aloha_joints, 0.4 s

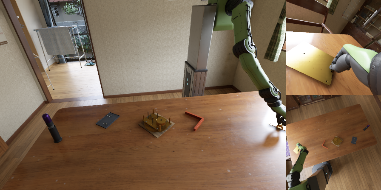R joints -30 47 52 -6 89, 177 -644 787, 8 0 -100, 55 -83 5, 0, tips 17 43 124, 17 50 125, 7 45 62, -10 43 56. Torso joints 866. Base. Camera -657 -1258 1440, 4 86 -51, 100 -8 -6
[-0.527, 0.828, 0.915, -0.103, 1.545, 0.00, 0.017, 0.043, 0.124, 0.017, 0.050, 0.125, 0.007, 0.045, 0.062, -0.010, 0.043, 0.056, 0.866, 0.000, 0.000, 0.000]

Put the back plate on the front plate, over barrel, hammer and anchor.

[-0.570, 0.839, 0.964, -0.156, 1.612, 0.00, 0.015, 0.053, 0.121, 0.019, 0.040, 0.120, 0.007, 0.045, 0.062, -0.010, 0.043, 0.056, 0.866, 0.000, 0.000, 0.000]
